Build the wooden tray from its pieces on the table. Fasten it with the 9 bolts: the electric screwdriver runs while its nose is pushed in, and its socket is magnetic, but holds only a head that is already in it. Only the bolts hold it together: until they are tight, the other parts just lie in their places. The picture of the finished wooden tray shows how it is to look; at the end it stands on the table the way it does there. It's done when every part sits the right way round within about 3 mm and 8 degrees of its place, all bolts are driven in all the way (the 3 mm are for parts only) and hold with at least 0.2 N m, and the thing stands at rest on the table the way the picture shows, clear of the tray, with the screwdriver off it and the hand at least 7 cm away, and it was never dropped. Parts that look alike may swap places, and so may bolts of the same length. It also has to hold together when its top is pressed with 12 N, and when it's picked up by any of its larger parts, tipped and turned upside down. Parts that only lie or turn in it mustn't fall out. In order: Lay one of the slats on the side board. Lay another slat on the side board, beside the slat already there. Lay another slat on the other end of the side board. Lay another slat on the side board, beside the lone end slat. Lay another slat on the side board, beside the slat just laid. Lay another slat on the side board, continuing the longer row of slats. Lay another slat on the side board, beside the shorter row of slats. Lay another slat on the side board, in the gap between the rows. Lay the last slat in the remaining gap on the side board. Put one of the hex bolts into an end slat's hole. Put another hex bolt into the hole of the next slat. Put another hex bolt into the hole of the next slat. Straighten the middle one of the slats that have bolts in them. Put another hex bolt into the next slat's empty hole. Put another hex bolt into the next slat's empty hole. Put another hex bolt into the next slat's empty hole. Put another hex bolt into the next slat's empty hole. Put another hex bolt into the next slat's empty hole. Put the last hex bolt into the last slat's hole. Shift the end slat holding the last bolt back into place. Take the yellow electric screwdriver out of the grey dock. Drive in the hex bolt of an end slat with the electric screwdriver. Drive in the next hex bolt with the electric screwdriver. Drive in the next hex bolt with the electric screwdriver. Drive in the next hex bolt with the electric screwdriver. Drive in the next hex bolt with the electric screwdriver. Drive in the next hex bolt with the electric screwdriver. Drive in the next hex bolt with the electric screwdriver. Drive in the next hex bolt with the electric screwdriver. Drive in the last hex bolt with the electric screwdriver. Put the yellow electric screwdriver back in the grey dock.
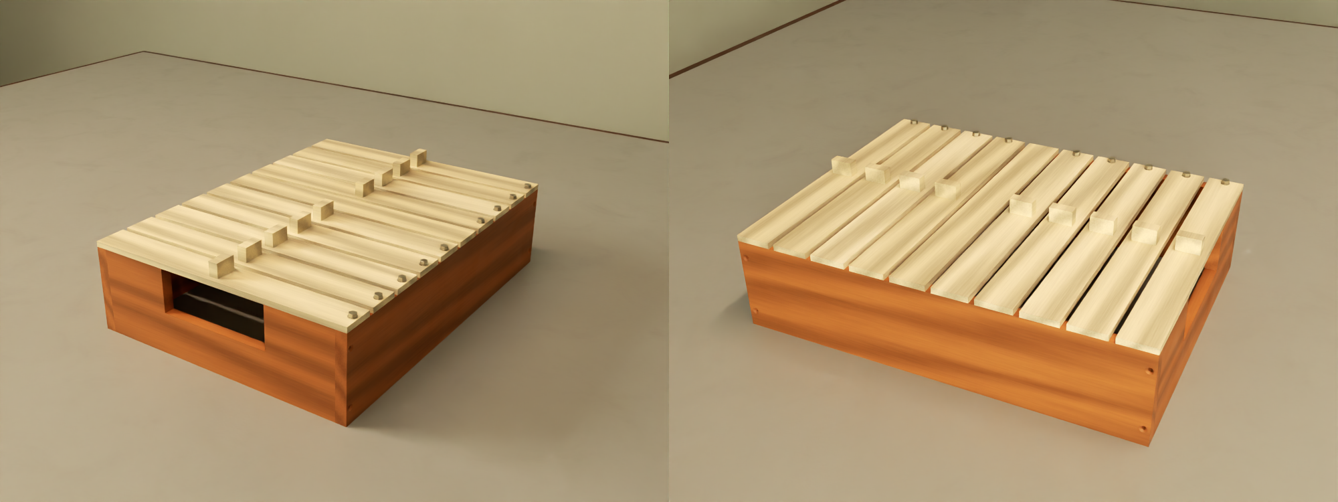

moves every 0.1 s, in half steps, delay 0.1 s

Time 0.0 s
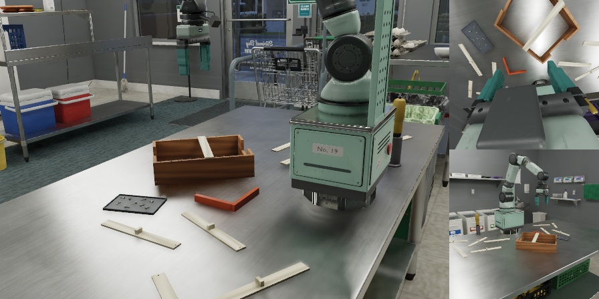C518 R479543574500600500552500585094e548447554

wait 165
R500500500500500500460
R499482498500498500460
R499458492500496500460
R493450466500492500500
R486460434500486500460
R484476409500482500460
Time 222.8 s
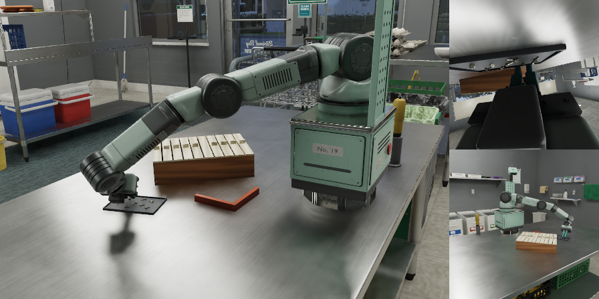C518 R432622536507559580400500508011e496550513

R501508502
R501508502500498500500
R500500500500500500500
R503500501
hold
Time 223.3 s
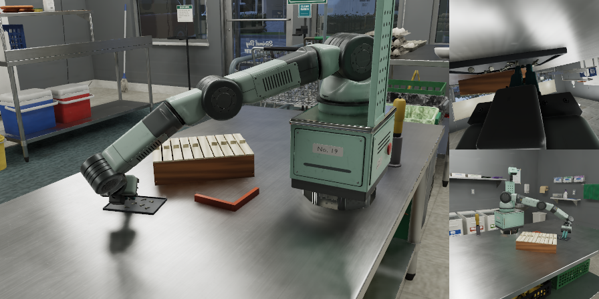C518 R432623536506559580400500508011e496550513

hold
hold
hold
R500500500500498500489
hold
hold
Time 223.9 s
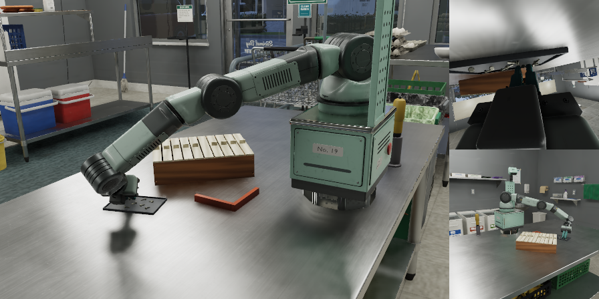C518 R432623536506559580400500507010e496549513

hold
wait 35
R498492501
R501468502496500500500
R503446503487500501500
R511434506477498501500
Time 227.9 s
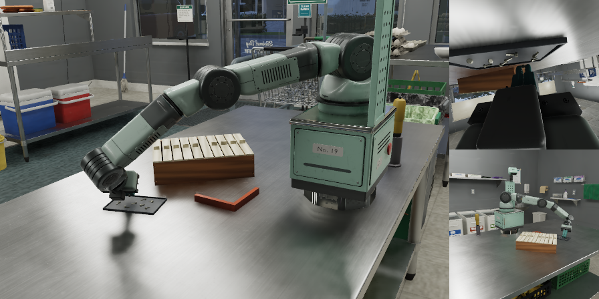C518 R432618536506561579400500507006e495544513

R522434510470498501500
R539434516461498501500
R556442525457496501500
R569450532454494499500
R577462535452494498500
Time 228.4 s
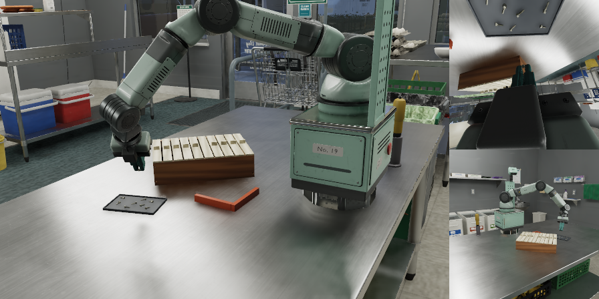C518 R441602541502583556400500503006e496502525

R583472539452494498500
R587480542452494498500
R587486544454494498500
R589488548458494498500
R592490544462492496500
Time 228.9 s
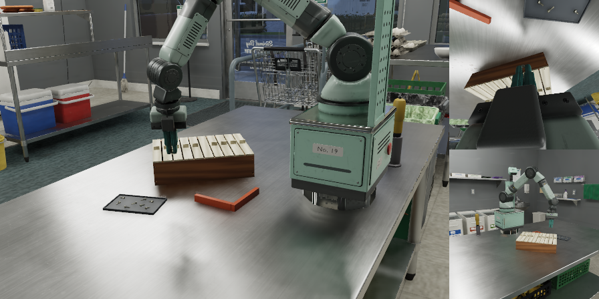C518 R466596553500599514400500497006e513472558

R595492545464492497500
R593496546471492497500
R596500549474492496500
R596502549479492496500
R595504547486492497500
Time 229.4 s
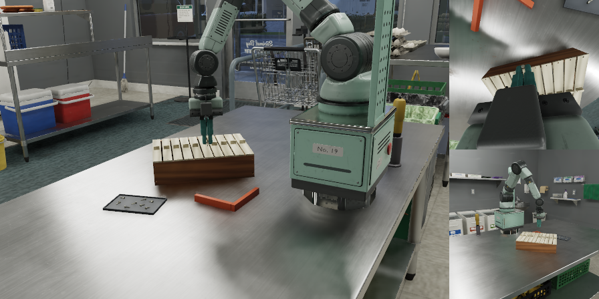C518 R488594563501599490400500490006e528467580

R595504547490492498500
R595504547493494499500
R584516541497494499500
R570530534
R546540522
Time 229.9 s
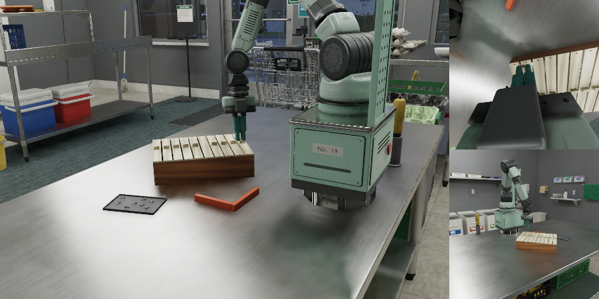C518 R512597574503598483401500484006e545466594

R524544512500498500500
R508530503
R501514502
hold
hold
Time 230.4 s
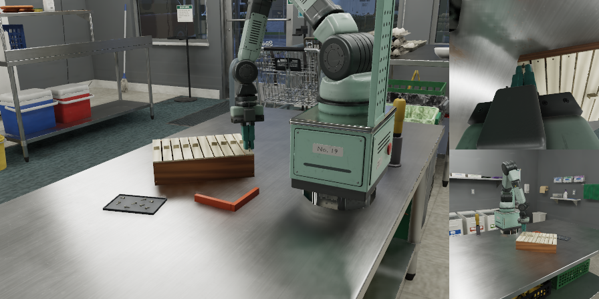C518 R517604577503598483401500483006e542470597

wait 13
R500502500
hold
R500502500
R498502501
R500502500
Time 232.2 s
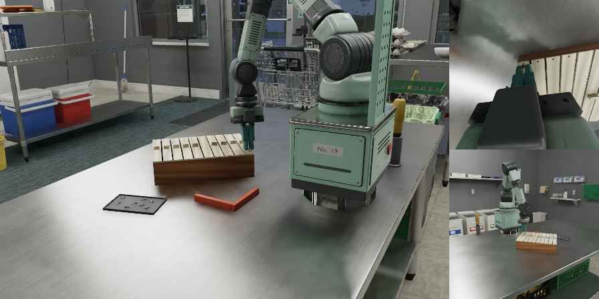C518 R517605577503598483401501483006e541470597

R502502499
R502502499
R500502500
R497502499
R497502499
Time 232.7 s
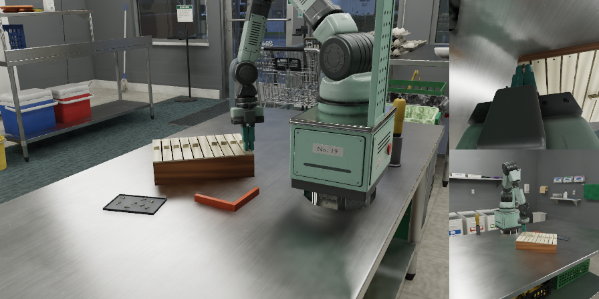C518 R517605577503598483401500483006e541471597

R497502499
R500502500
R502502499
R504502498
R504502498
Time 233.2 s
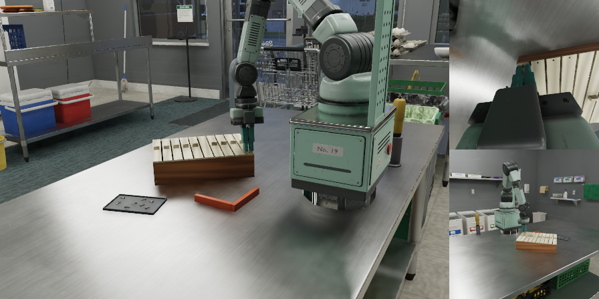C518 R517606576503598483401500483006e540471597

R502502499
R497502499
hold
R497502499
hold
R500502500
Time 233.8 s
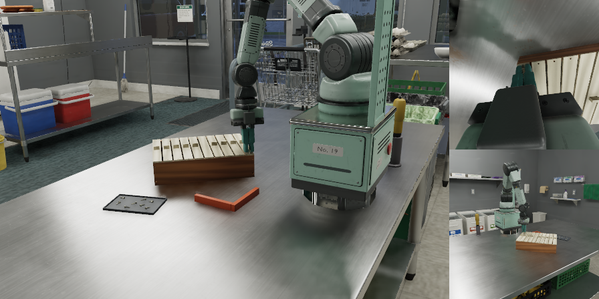C518 R517606576504598483401501483006e539471596

hold
hold
R499502503
hold
hold
hold
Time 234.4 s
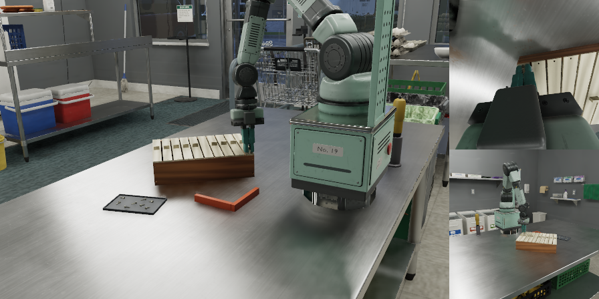C518 R517606576504598483401501483006e539471597

hold
hold
Re510506513
hold
hold
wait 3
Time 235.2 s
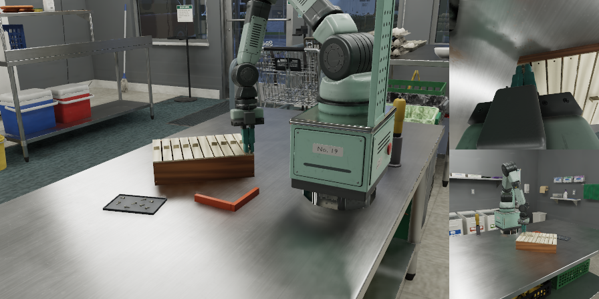C518 R517606576504598483401501483006e541472599

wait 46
R498500501
R498500501500500500515
R499500503500500500507
hold
R500500500
hold
hold
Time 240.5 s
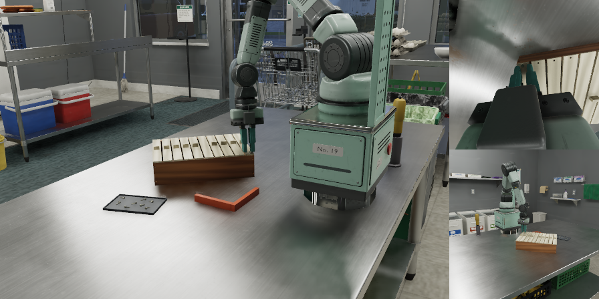C518 R517606576504598483401501483013e541472599

R500498500500500500511
R499480498503500501500
R497456497504498500500
R475444482512492502500
R451448466521486504500
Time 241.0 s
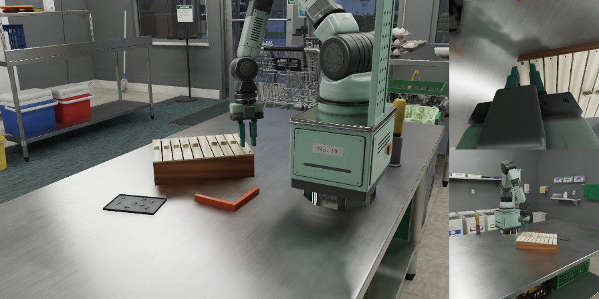C518 R516600576503599486402501482024e544468596

R433464452526482506500
R427482448530482509500
R427496448531482511500e433490374
R427498448532480510500
R424500447533478512500
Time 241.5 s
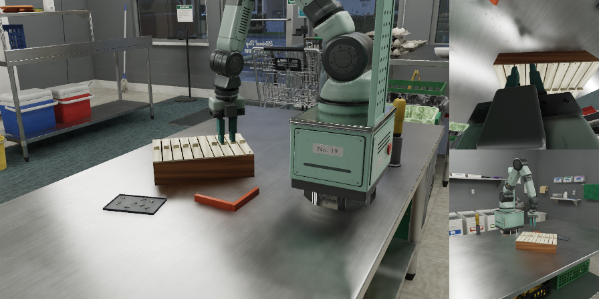C518 R498594564496599511406500466024e531460568

R421502444535476516500
R416502439538474519500
R417502441538474523500
R417502441537474526500
R418504443537474526500
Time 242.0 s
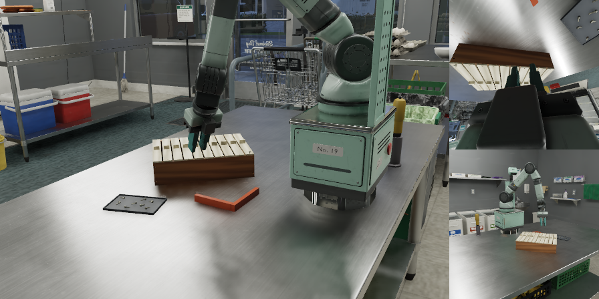C518 R477594549475588540416500446024e519465537

R417508441535474527500
R417516441533474527500
R420528442531474528500
R432548450527478528500
R444568458523480525500
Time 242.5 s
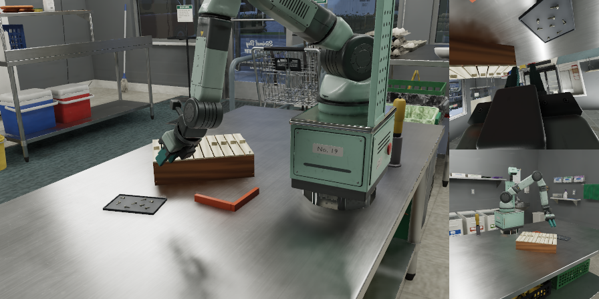C518 R453600533443562554431500427024e508485512

R464576471517484521500
R482574484513488516500
R493562494508492508500
R497546499503496503500
R498526501
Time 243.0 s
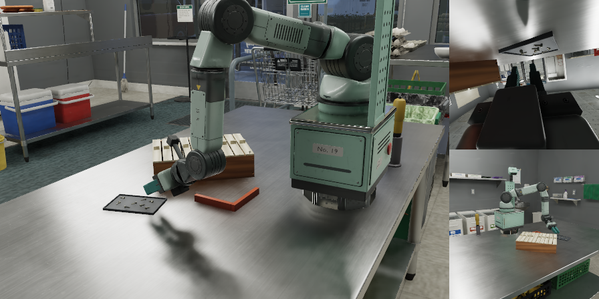C518 R448617528431549554439501421024e502508503

hold
hold
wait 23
R500500500500500500488
R498504501
R497508503500498500500
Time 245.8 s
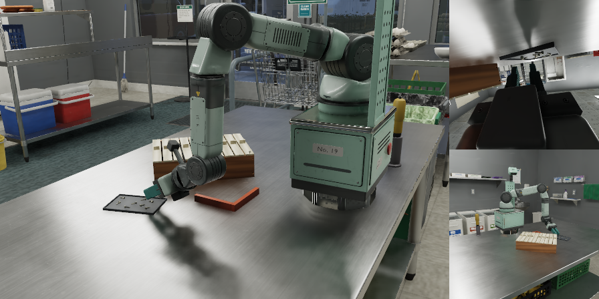C518 R448618528431549553439501421022e501509503

R497510503
R497510503500498500500
R494510502
R495510504500498500500
R497510503
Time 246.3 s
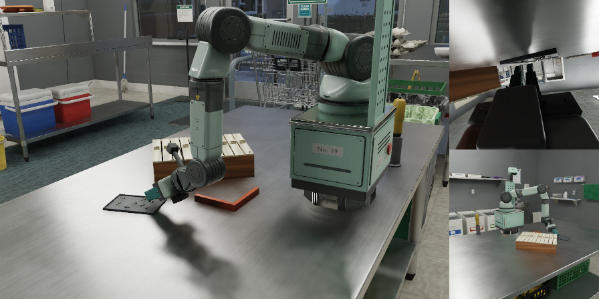C518 R447620529430549552440501420012e501511503

R496510502
R496508502
R496508502
R498508501
R500500500
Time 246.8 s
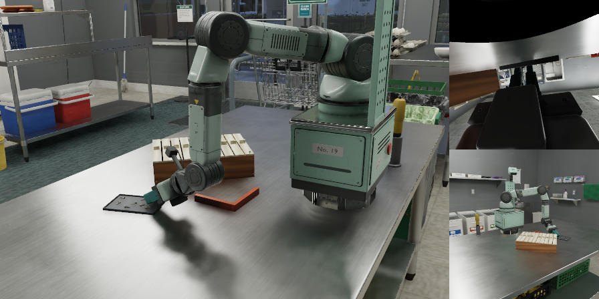C518 R446623530430549552440500420012e500513504

hold
R500500500
hold
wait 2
R500500500500500500488
R498500501
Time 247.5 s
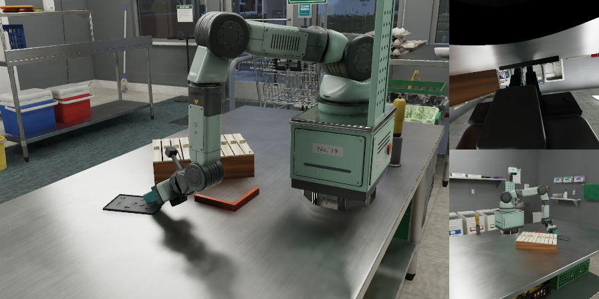C518 R446623530430549552441501420012e500513504

hold
hold
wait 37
R500492500
R502470499497502499500
R505446502495504493500
